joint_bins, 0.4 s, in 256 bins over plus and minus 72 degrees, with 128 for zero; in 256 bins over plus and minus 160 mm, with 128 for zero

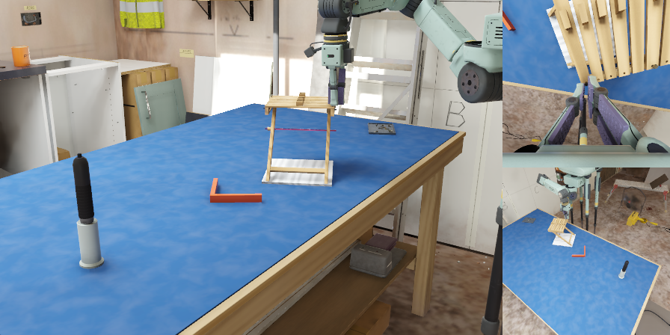R joints 35 124 -79 114 -53 86 70, 562 210 227, -3 0 -100, 19 -98 0, 5. Torso joints 616. Base. Camera -122 1554 529, 56 -77 -32, -81 -58 -1

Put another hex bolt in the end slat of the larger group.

128 128 128 128 128 128 128 43 128 128 128 128
